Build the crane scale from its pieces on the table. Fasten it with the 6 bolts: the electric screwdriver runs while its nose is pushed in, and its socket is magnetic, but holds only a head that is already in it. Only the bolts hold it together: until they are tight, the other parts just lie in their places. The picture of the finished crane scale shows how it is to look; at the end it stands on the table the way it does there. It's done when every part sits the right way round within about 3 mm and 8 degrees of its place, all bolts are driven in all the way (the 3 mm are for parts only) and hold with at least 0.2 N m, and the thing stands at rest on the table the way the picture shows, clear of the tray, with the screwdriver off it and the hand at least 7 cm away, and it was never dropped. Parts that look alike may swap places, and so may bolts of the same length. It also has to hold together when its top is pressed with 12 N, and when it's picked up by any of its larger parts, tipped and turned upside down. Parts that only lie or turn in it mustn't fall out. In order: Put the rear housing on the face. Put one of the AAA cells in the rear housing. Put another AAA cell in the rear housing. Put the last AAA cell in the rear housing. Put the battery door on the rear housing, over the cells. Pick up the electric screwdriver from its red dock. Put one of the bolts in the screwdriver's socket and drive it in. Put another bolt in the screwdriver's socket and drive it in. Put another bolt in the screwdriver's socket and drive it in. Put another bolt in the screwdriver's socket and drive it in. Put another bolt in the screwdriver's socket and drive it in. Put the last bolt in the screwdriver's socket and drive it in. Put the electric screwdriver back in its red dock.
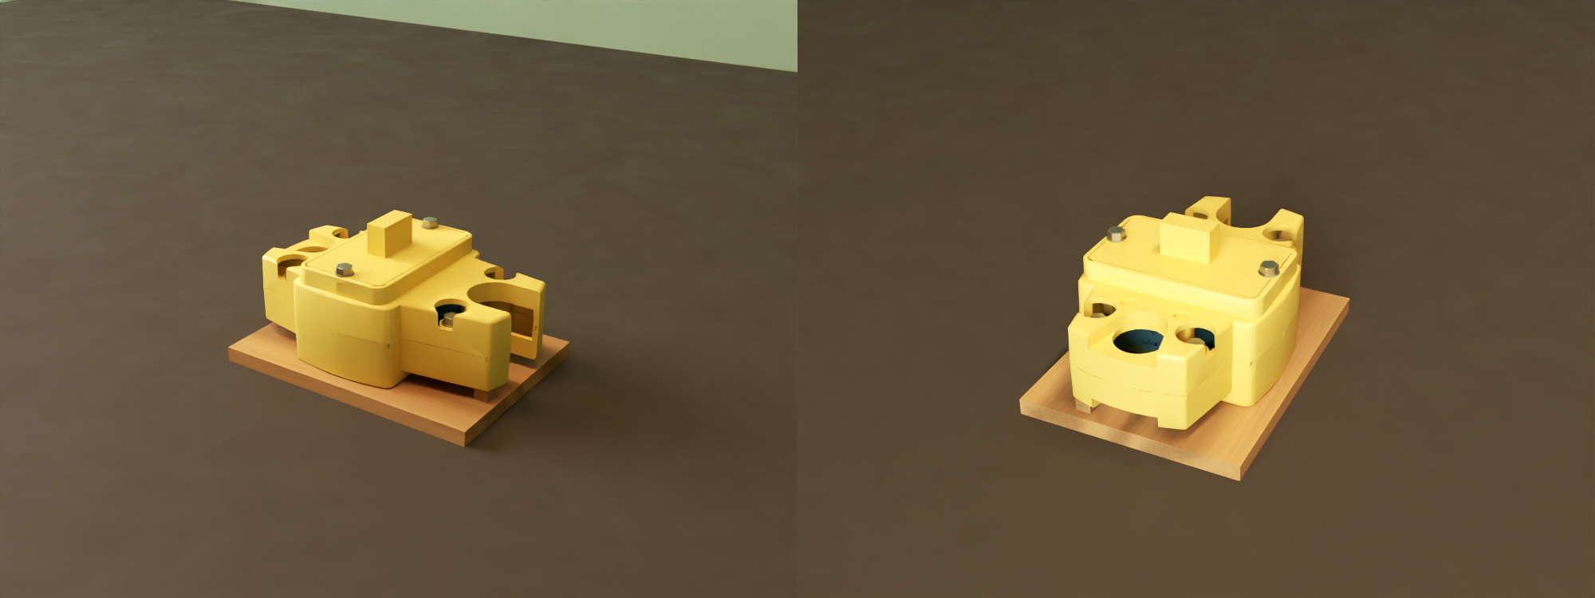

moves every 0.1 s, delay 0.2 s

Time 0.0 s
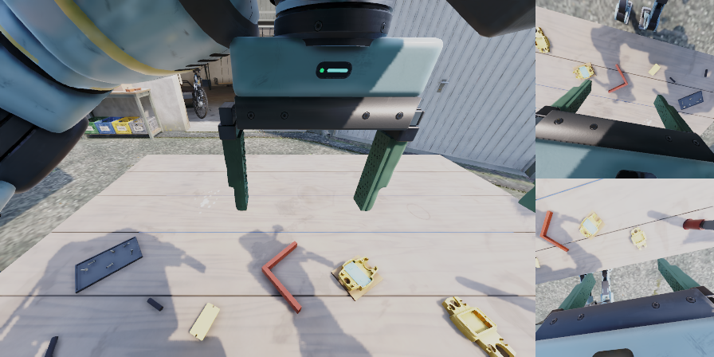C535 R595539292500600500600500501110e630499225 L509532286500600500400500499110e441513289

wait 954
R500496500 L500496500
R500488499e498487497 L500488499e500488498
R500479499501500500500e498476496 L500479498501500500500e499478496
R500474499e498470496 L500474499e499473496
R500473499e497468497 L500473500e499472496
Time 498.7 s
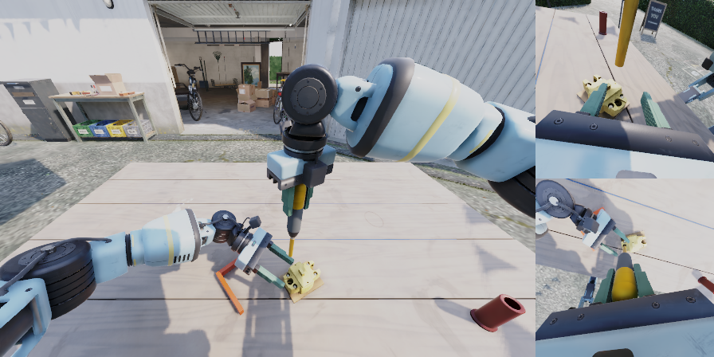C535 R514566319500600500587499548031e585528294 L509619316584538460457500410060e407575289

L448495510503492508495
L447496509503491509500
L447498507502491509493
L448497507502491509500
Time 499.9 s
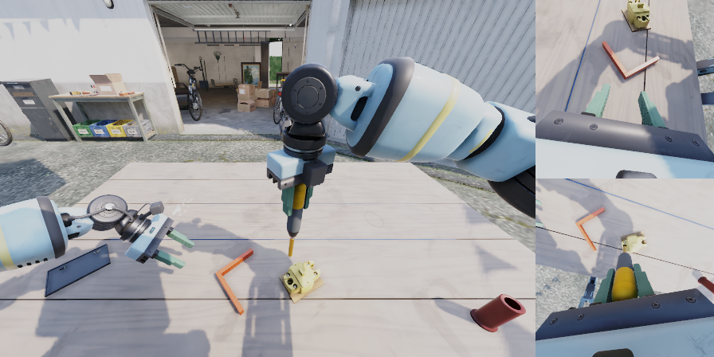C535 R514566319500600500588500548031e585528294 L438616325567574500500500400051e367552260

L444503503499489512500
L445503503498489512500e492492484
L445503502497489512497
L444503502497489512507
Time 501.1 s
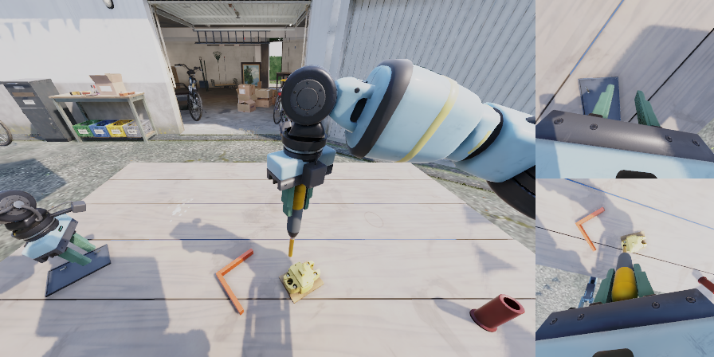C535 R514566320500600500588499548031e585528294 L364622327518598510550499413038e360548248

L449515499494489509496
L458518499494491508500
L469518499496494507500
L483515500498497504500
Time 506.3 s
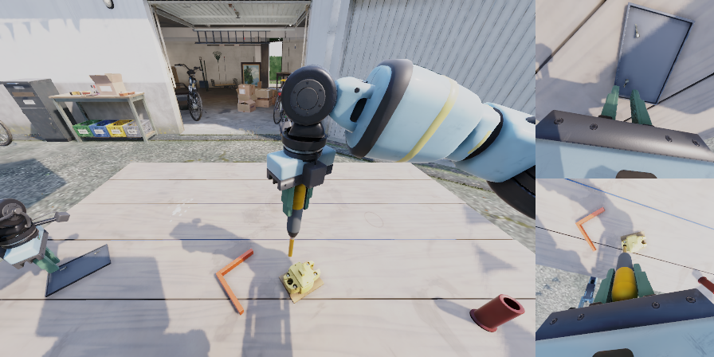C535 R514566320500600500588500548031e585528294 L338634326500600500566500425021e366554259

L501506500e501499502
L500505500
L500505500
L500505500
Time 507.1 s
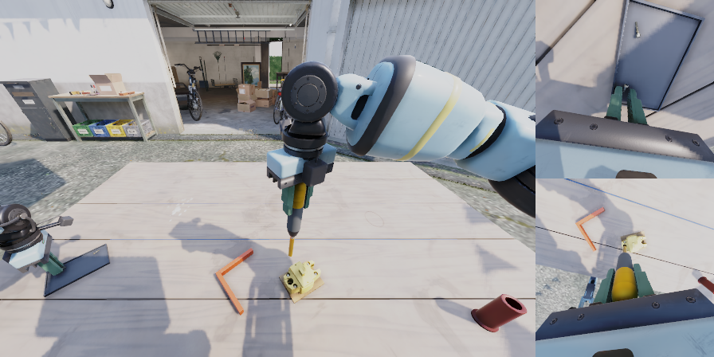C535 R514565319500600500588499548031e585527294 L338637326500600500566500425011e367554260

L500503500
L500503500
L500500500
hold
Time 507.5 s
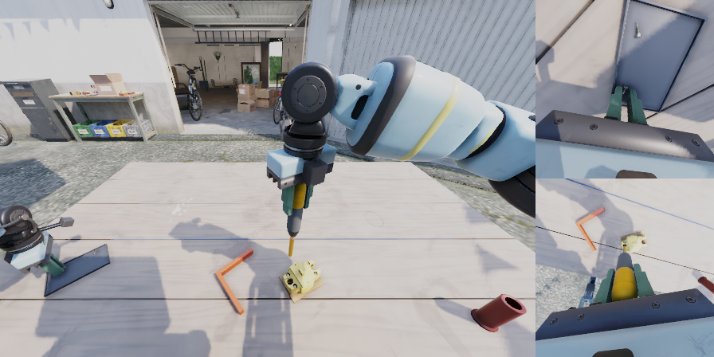C535 R514565319500600500588500548031e585527294 L338638326500600500566500425011e367555261

hold
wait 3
L500500500500500500489
hold
hold
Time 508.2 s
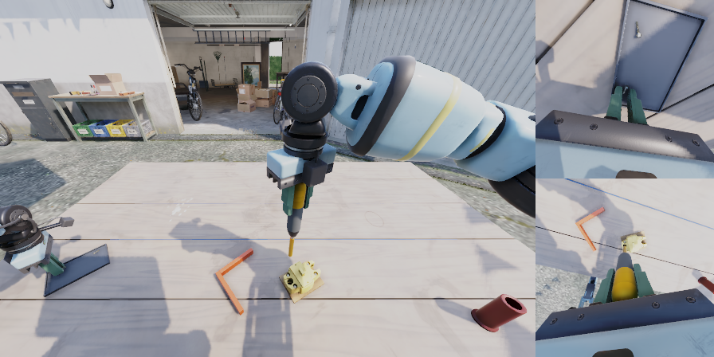C535 R514565319500600500588500548031e585527294 L338638326500600500566500425011e367555261

hold
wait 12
R499499501 L500499500
R496500504 L500494500
R492501508 L502487500501501499500
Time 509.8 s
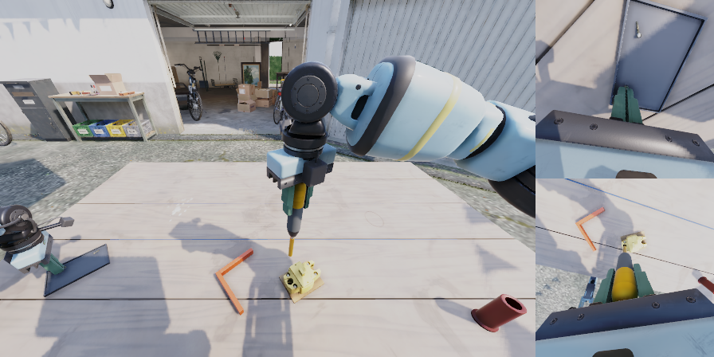C535 R514565319500600500588500548031e585527294 L338638326500600500566500425002e367555261

R485503514 L510479501502502497500
R479506519 L520475502504503495500
R477509522 L536477504506506492500
R479510521 L548481504508508489500
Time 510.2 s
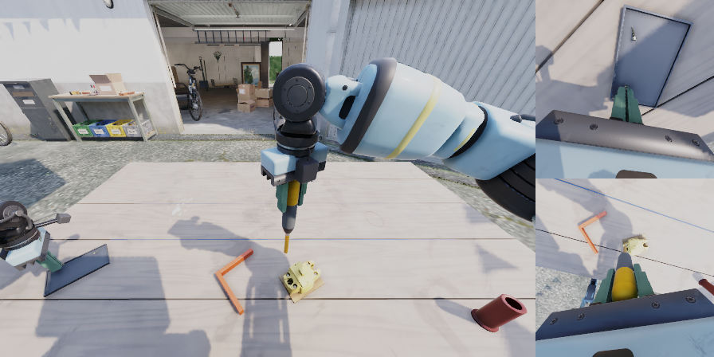C535 R509567324500600500587500548031e577528296 L341631327503600502564500423002e364550256

R486509514 L555485505509509487500
R493507507 L557489505509510486500
R498504502 L558492504508510485500e497499492
L558493504508510485500
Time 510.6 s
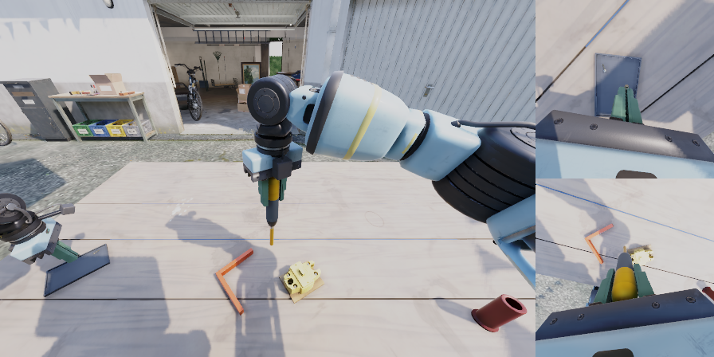C535 R502571331500600500587500548031e569531298 L362623329519597513555500416002e360549247

R500499500 L558494504507509485500
L557497502506509485500
L559497503507510484500
L559498503506510484500
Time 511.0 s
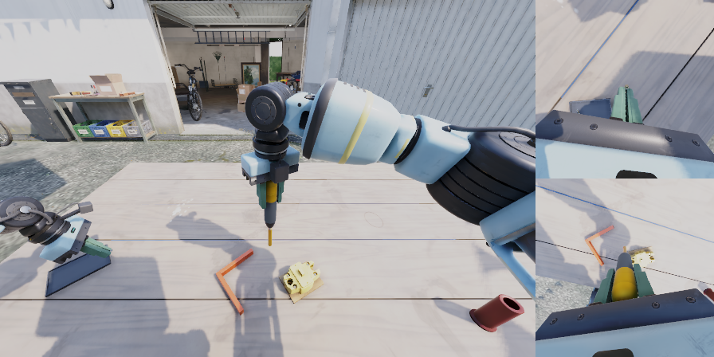C535 R501573332500600500588499548031e569532298 L387622331542589519542500409002e360551247

L558499502505509485500e505505513
Re500500500 L558499501505509485500
L556498501504509485500
L556497502503509485500
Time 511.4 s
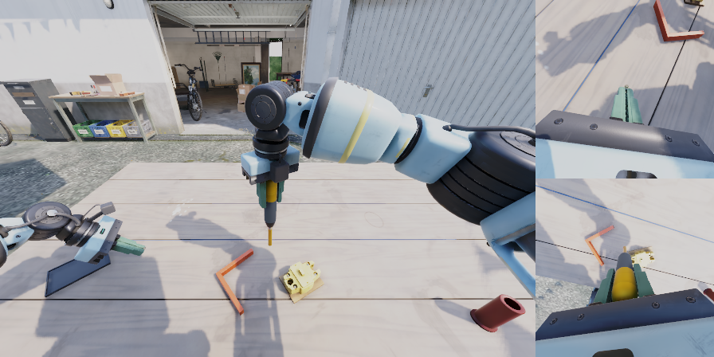C535 R501572332500600500588500548031e569531298 L413619331563575518528500404002e362552251

L556501500502508485500
L555500501503508485500
L556500500502508485500
L557500500502508486500
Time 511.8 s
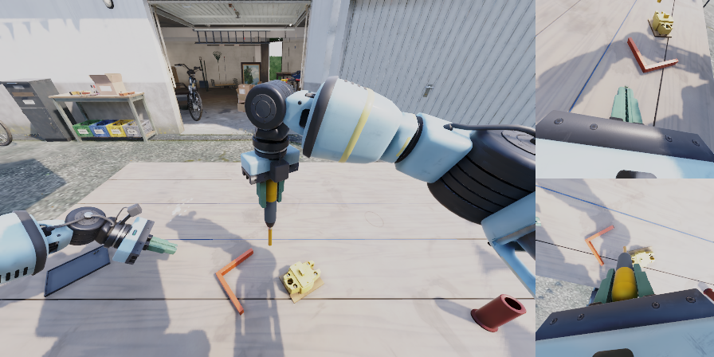C535 R501572332500600500588499548031e569531298 L437619332580558512515499401002e368559260

L556500499501508487500
L555501499501508487500e526522523
L555501499500507487500
L554501499500507487500
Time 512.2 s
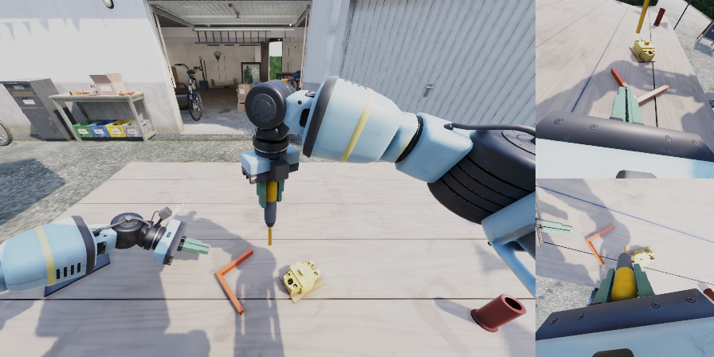C535 R501572332500600500588499548031e569531298 L462619332592540502502500400002e378569271

L554501498500507488500
L553502498499506490500
L548502498499504492500e533516515
L541503497499503494500
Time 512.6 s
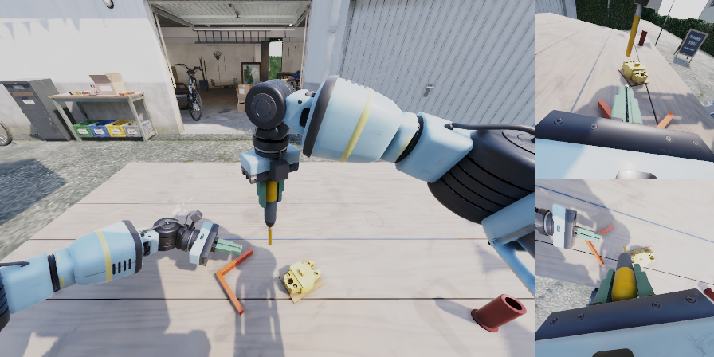C535 R501572332500600500588499548031e569531298 L486620332597522491491500400002e393581279

L528502497
L517501497500500499500
L507500499
hold
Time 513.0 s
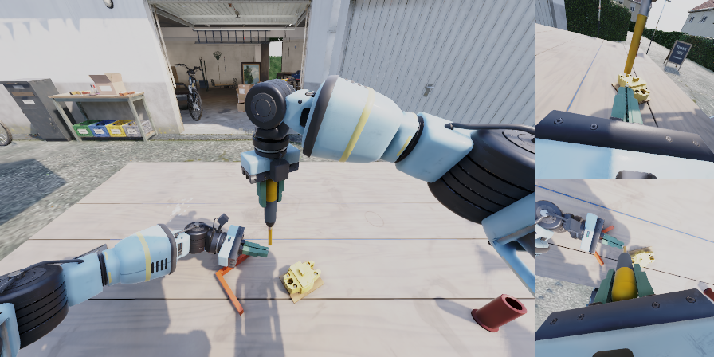C535 R501572332500600500588500548031e569531298 L502621331598515488487500401002e402584283

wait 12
R500499500
hold
hold
hold
hold
hold
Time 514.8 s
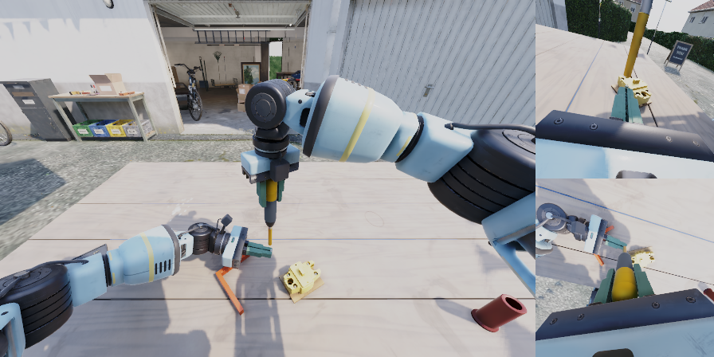C535 R501572332500600500588500548031e569531298 L503621331598515488488500401002e402585283

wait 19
R501501499
R502503498
R502504498
R502504498
R501505498
R501505498
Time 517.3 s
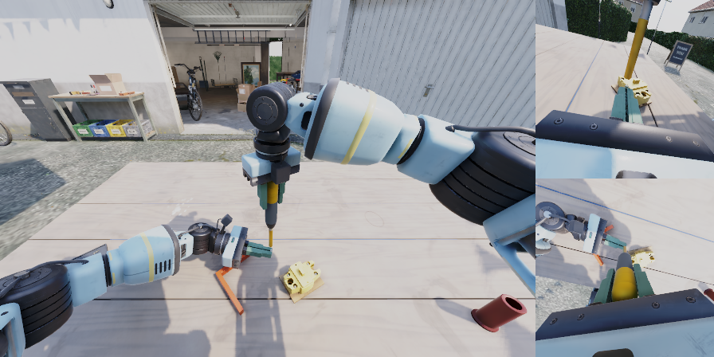C535 R502574331500600500587499548031e571532298 L503621331598515488488500401002e402585283

R500505499
R500504499
R500504499
R500503500
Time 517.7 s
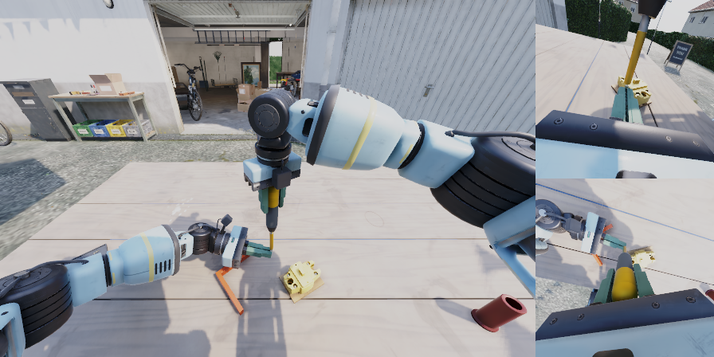C535 R502576331500600500588499548031e571533298 L503621331598515488488500401002e402585283

R500503500
R500503500
R500504500
R500504500
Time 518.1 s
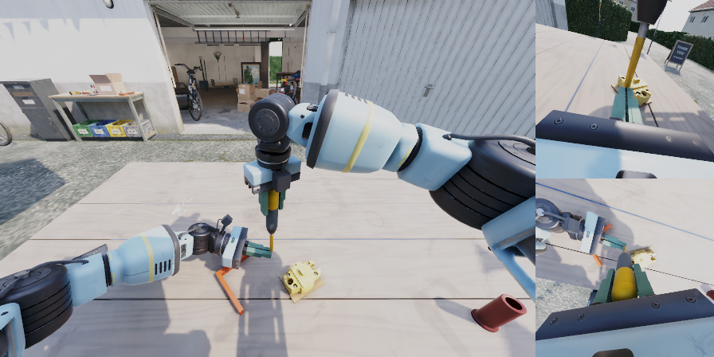C535 R502577331500600500588500548031e572534298 L503621331598515488488500401002e402585283

R500504500
R500504500
R500505500
R500505500
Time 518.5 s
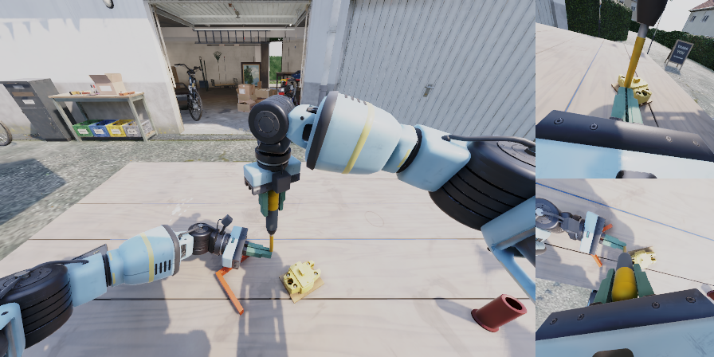C535 R502578331500600500588500548031e572534298 L503621331598516488488500401002e402584283

R500505500
R500505500
R500505500
R500505500
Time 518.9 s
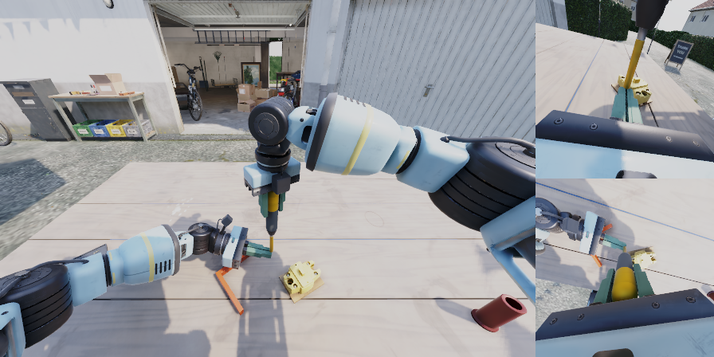C535 R502579331500600500587500548031e572535298 L503621331598516488488500401002e402584283

R500499500 L500499500500500500500
L500499500
hold
hold
